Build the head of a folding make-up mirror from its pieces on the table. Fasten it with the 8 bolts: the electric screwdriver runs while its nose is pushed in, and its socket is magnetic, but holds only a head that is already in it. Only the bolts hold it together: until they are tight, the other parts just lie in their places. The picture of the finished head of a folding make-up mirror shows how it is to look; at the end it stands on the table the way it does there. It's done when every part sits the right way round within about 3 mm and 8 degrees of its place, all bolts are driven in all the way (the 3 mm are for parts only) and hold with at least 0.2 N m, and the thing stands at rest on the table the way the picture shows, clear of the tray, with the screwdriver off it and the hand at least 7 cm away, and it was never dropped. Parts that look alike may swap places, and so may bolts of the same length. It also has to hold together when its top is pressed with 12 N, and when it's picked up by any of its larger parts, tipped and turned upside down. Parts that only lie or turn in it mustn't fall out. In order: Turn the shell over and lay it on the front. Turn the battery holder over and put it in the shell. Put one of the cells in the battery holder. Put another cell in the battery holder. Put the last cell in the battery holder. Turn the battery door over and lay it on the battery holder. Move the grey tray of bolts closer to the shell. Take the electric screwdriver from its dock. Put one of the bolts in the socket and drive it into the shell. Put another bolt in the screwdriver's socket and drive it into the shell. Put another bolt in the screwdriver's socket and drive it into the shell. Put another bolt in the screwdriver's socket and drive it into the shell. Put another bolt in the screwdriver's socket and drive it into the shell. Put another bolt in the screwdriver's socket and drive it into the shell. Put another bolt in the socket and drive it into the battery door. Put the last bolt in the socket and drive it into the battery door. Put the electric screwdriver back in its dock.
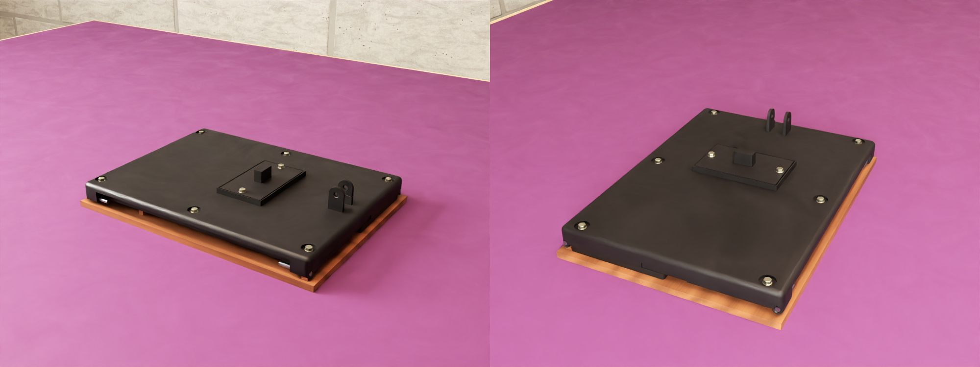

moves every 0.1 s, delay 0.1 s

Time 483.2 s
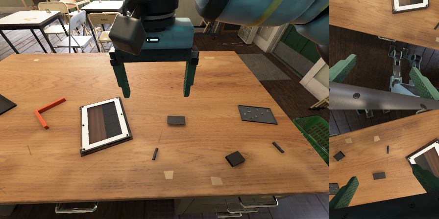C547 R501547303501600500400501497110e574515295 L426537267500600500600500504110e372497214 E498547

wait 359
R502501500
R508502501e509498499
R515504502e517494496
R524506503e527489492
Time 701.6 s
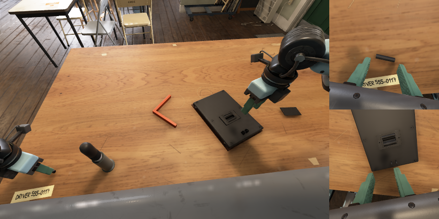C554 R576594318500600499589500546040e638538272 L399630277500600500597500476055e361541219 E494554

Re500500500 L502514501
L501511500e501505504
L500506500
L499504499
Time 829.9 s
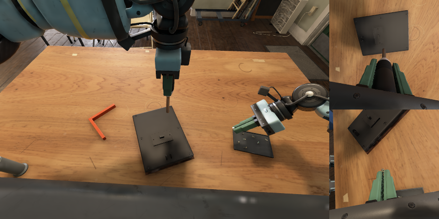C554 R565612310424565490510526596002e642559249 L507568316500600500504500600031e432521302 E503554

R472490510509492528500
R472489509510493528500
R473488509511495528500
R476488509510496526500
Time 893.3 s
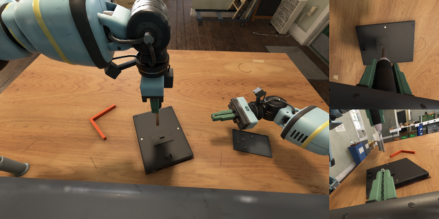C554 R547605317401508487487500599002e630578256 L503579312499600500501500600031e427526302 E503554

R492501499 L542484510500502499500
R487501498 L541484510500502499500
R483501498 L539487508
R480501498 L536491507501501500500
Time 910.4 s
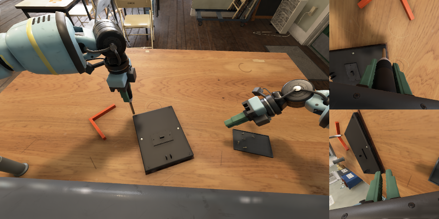C554 R563613313429570491570571499009e640551256 L470598335500600500504500600031e404538295 E503554

R512505498483522485500 L500499500
R512505498484523485500
R512504498484523486500
R513504498485524487500e499487503
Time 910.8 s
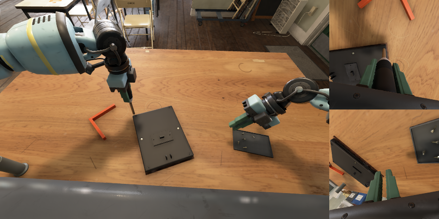C554 R569615313446584493576545453009e641545256 L470598335500600500504500600031e404538295 E503554

R512503499487525487500
R512503500488526486500
R512504499489526486500
R512503498491527487500
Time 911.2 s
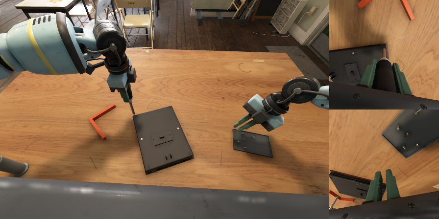C554 R574617312460591495561522424009e640541257 L470599335500600500504500600031e404538296 E503554

R513503498492528487500
R513503499493528487500
R512502499494528488500e497491506
R512502498495528488500 Le500499500
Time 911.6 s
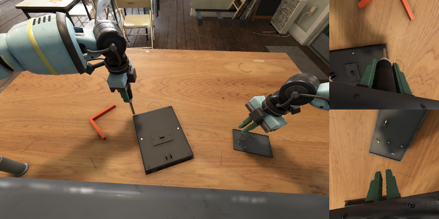C554 R580617311479598498521502402009e639536258 L470597335500600500504500600031e404538295 E503554

R512502498497528488500e496495505
R511503500499526489500
R511513496498522490500
R508513499499516493500
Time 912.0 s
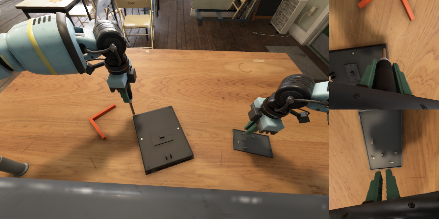C554 R585620311496600499482499402009e638536261 L470598335500600500504500600031e404538295 E503554

R504520500500510496500
R502523500500505498500
R501523500500502499500
R500519500
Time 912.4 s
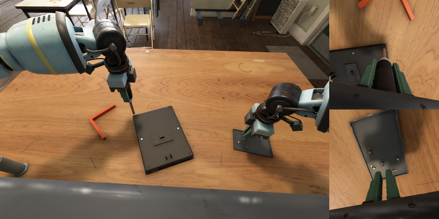C554 R587630311501600499472500404009e636540264 L470598335500600500504500600031e404538295 E503554

R499513499
R500507500e498500503
R500503500
hold
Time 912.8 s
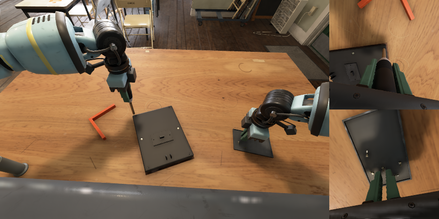C554 R587633311501600500472500404009e635540265 L470598335500600500504500600031e404538295 E503554

hold
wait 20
R499503500500496500500 L501501500
R498506500500491500500 L502504499
R499508500500491500500 L502506499
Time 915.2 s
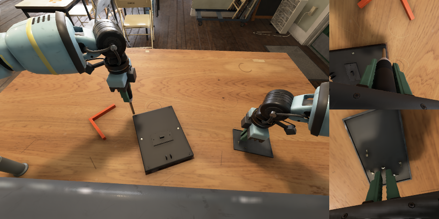C554 R586634311500600500477500403009e634541265 L471599335500600500504500600031e405538296 E503554

R499507500 L503505499
R499504499500499500500 L503504499
R500502499500499500497 L502503500
L500502501
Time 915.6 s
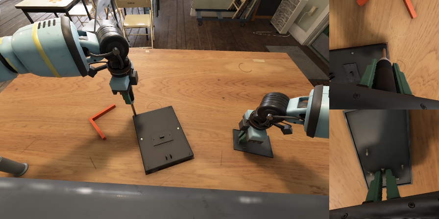C554 R586637310501600499483499401008e634542266 L472601334500600500504500600031e405539296 E503554

R500500500 L500501502
hold
L501500502
hold
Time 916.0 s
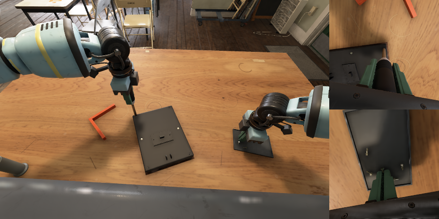C554 R586637310501600499483499401003e634542266 L472602335500600500504500600031e406540296 E503554

L500499500
L499499499
L498499498
L498500497
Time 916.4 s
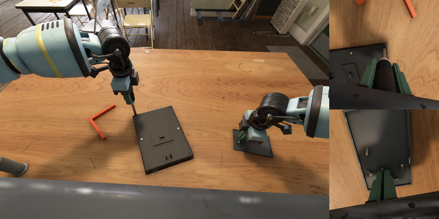C554 R586637310501600499483499401003e634542266 L472602335500600500504500600031e405540296 E503554

L499500497
L500500499
L501501501
hold
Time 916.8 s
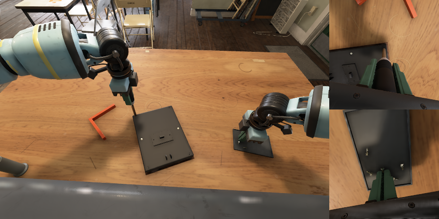C554 R586637311501600499483499401003e634542266 L472602335501600501504499600031e405540296 E503554

L501500500
hold
L500499500
hold
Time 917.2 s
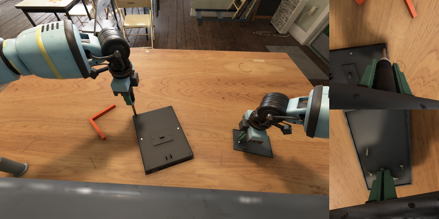C554 R586637311501600499483500401003e634542266 L472602335500600500504500600031e406540296 E503554

hold
L500500500
R501500500 L500501500
L500502500
R502500499 L500503500
R502501499 L500504500
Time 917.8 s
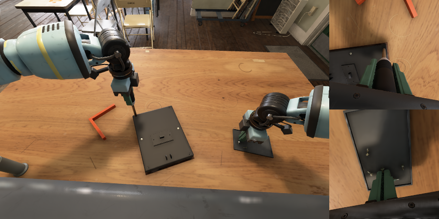C554 R586637311501600499483500401003e634542266 L472603335500600500504500600031e406540296 E503554

R501502500 L500505500
hold
L500504500
hold
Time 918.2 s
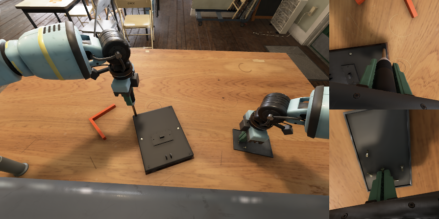C554 R587637311500600500483500401003e634542266 L472603335500600500504500600031e406541296 E503554

L500504500
R501502500500501500497
hold
L499504500
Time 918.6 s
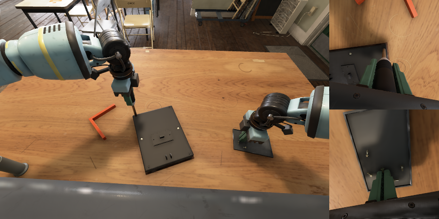C554 R587637311500600500483500401001e635542266 L472604335500600500504500600031e406541296 E503554

hold
L500504500
hold
R501502500499500500507
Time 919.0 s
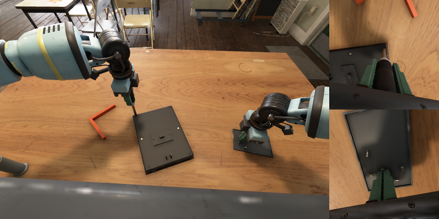C554 R587637311500600500483500402001e635542266 L472604335500600500504500600031e406541296 E503554

L500504500
hold
L500505500
hold
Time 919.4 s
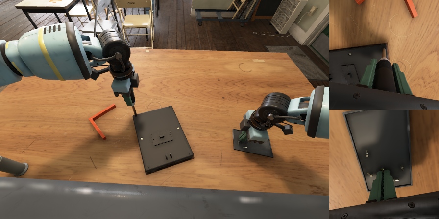C554 R587637311500600499483499401002e634542266 L472604335500600500504500600031e406541296 E503554

hold
R501500500
R501498500
R501490500
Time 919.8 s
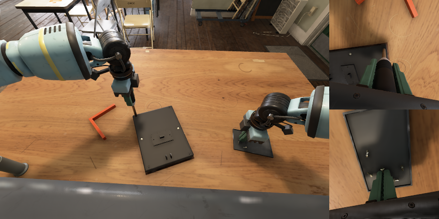C554 R587637310500600499483499401002e635542265 L472604335500600500504500600031e406541296 E503554

R500478501
R499469501500498500500
R498463501500496501500e505483491
R496468502500490504500 L499504500
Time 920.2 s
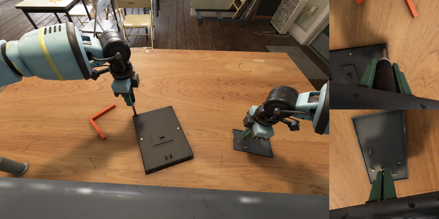C554 R587626311500600499485499401002e637537262 L472604335500600500504500600031e406541296 E503554

R492482502500481509500 L499505500
R490495500500475511500
R488496502502473512500
R487497502504472513500
